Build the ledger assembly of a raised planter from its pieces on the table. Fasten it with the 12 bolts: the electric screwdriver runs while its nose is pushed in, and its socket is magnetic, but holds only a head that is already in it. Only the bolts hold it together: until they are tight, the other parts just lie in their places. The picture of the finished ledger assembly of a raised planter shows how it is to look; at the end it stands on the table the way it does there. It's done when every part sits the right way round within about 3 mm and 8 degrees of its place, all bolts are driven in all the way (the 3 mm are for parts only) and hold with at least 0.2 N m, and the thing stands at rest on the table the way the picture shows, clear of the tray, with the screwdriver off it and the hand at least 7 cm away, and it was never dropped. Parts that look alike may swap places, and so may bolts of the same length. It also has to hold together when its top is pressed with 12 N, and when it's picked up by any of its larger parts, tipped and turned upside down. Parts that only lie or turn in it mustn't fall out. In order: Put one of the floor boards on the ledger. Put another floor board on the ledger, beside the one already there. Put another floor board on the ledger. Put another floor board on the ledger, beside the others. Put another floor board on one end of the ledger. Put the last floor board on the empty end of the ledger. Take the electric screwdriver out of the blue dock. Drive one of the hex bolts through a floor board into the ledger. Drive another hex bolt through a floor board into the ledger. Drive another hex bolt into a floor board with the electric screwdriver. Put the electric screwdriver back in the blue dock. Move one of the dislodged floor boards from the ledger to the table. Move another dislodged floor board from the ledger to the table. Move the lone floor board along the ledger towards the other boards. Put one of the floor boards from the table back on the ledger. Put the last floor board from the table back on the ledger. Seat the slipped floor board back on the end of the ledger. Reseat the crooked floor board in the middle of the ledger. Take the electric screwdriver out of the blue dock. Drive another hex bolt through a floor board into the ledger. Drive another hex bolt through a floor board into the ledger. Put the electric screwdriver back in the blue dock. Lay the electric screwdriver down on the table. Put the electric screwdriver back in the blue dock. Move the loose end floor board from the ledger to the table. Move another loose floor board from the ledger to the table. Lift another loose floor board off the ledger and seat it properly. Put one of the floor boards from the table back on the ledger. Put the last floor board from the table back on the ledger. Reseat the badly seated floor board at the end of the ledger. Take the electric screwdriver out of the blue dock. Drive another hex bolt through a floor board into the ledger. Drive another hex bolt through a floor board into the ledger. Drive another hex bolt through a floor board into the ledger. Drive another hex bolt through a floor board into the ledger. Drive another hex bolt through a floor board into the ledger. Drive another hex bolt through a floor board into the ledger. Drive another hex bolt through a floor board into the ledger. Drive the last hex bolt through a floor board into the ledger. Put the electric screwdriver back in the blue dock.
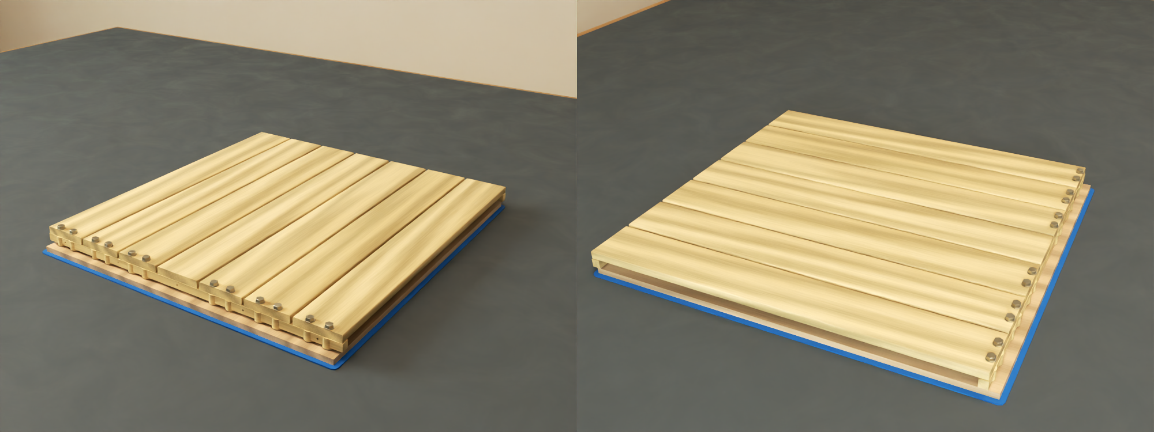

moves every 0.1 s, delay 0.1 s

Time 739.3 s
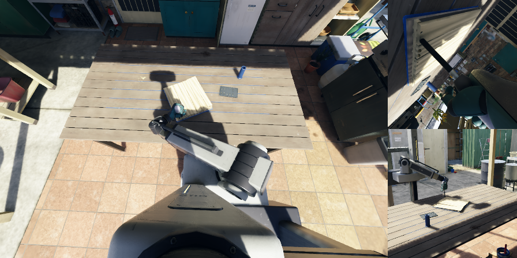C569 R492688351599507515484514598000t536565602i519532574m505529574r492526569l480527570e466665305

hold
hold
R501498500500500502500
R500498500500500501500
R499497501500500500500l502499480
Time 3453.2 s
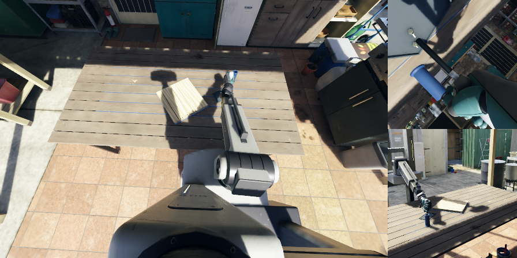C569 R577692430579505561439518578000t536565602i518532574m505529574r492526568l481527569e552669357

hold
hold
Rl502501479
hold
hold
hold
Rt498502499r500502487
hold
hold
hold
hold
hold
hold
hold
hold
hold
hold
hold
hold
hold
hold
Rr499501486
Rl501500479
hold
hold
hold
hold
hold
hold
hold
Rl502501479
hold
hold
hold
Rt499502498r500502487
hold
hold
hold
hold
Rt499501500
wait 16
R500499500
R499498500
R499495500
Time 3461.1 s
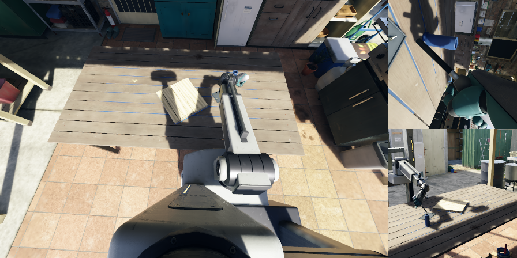C569 R592690405576560475531499595000t535565602i518532574m505529574r492526568l481527569e547649366

R502509489500514513500
R501509489500514513500
R500509489500514514500
R498509488500513514500
R496509488501513514500l501500479
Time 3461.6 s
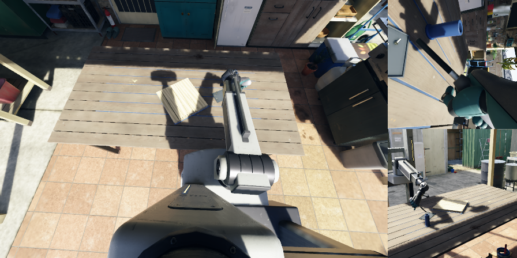C569 R591696397548577458555511583000t535565602i518532574m505529574r492526568l481527569e552646369

R495510489501514513500
R495510490500514513500
R496509491500513514500
R495509491501513514500l502501479
R494509491501514513500
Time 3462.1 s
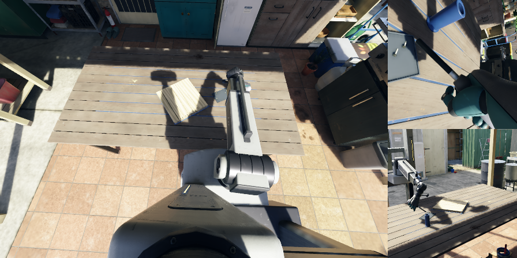C569 R587702391520585451568524569000t535565602i518532574m505529574r492526568l480527569e558644371

R492509491501514513500
R491508492501513514500
R490508492501514514500
R489508493501514513500
R488507494501514513500t498503499
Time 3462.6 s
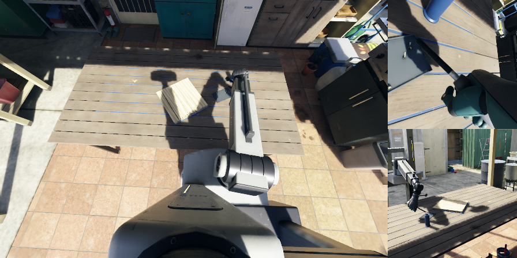C569 R580707386486587452576541551000t535565602i518532574m505529574r492526568l481527569e564645370

R488505495500513513500
R487504496500513513500
R487503496500514513500
R486503497500514513500t499502499
R486502498500513513500
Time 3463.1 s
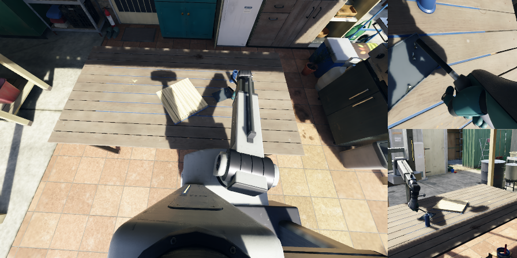C569 R571709384454579460574559531000t535566602i518532574m505529574r492526568l481527569e570646369

R486501498500514513500
R486501499500514513500
R486501500499513513500
R486501500499513513500
R486501500499513513500
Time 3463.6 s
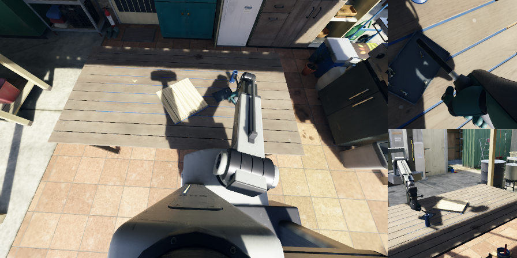C569 R562710384428564475563576513000t535566602i518532574m505529574r492526568l481527569e575649367

R486500501498513514500
R487500502498513514500
R488500503498513513500
R489499504498513513500
R490498505497512514500
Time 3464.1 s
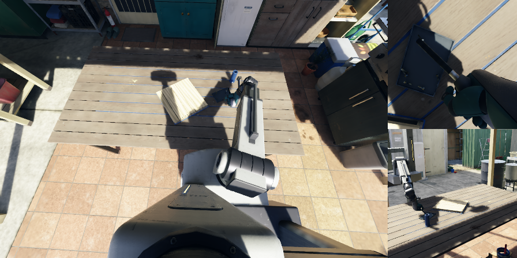C569 R554709385410543493543590496000t535566602i518532574m505529574r492526568l481527569e580654364

R491498506497512514500
R492499506497512514500
R493499506497511514500
R494498507496511515500r499501486
R495499507496510515500t499501499
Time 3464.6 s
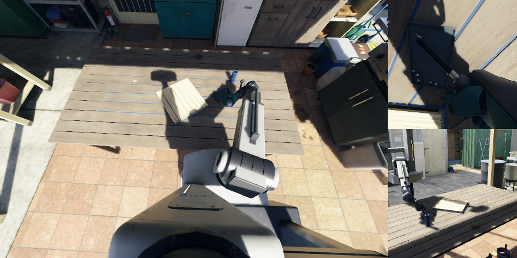C569 R549707389402517512515598484000t535566602i518532574m505529574r492526568l481527569e585662363

R497501506497508513500l501500479
R499503505498507510500
R500502503499504506500r500501487
hold
hold
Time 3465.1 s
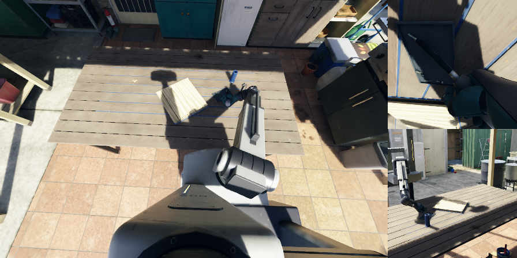C569 R548707391402501521497598480000t535565602i518532574m505529574r492526568l481527569e588668362

hold
Rt499502499l502501479
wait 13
Rr500502487
hold
hold
hold
hold
R500501500499499499500
R500503499499498497500
R499504499499497496500
R499505499500496496500
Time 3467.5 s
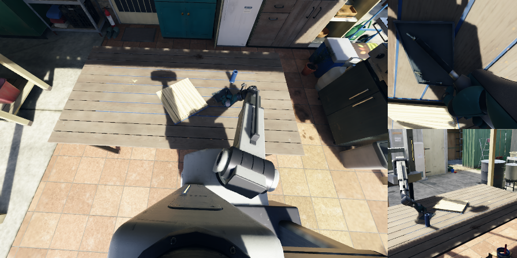C569 R548709391402504519500598479000t535565602i518532574m505529574r492526568l481527569e587668363

R500505500500497497500
R501504500500498498500r500501487
R500502500
R500501501
R500502501
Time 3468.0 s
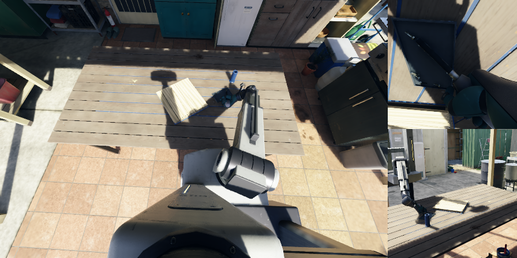C569 R548711391401507515504598480000t535565602i518532574m505529574r492526568l481527569e587669364

hold
R499501500
R499501501
hold
R500501501
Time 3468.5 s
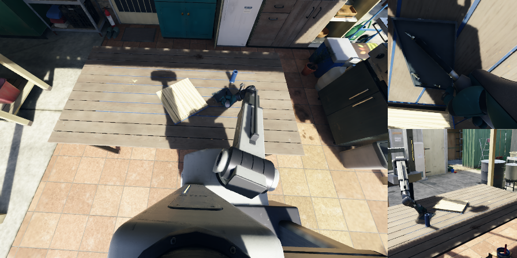C569 R547711391401507515504598480000t535565602i518532574m505529574r492526568l481527569e587669364

R499502501
R499502502
R501499501
R501499500r499501487
hold
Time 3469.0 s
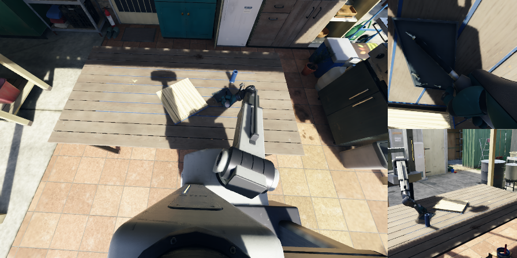C569 R547711391401507515504598480000t535565602i518532574m505529574r492526568l481527569e586669364

hold
hold
hold
hold
hold
hold
Rr500502487
hold
hold
hold
Rt499503499
hold
hold
hold
hold
Rt499503498
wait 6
R500500502498499498500r500501487
R501500503498499497500
R501500503
R501499504
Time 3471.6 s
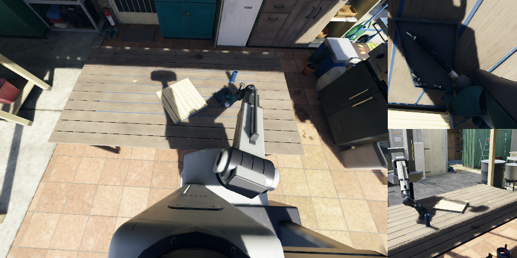C569 R548712392402510515507598480000t535565602i518532574m505529574r492526568l481527569e586668366

R501500506
R501500507
R501500508l501500479
R501500508
R501500506
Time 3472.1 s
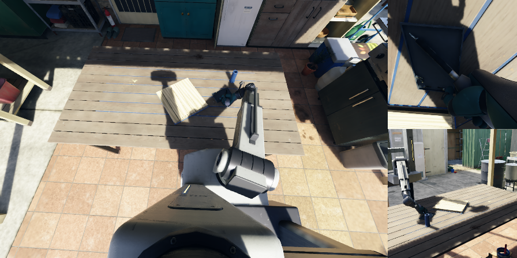C569 R548711395402510514507598479000t535565602i518532574m505529574r492526568l480527569e586668369

hold
hold
hold
Rl502501479
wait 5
Rr499501488
hold
hold
hold
hold
Rt498502498
hold
hold
Rt499502499
Rr500502488
hold
R500500502499501499500
R500499504499503499500
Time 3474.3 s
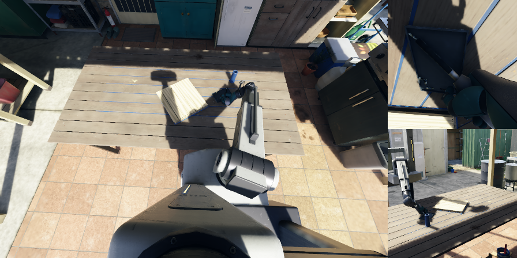C569 R548712396402510515507598479000t535565601i518532574m505529574r492526568l481527569e586668369

R500499504
R502500503
R504501502
R504500501
R503500501t499502500
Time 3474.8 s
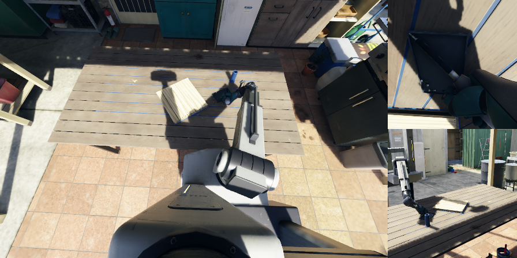C569 R549711397402511517507597479000t535566601i518532574m505529574r492526568l481527569e587668370

Rl501500479
hold
Rt499502499r500501487
hold
Rt499502498
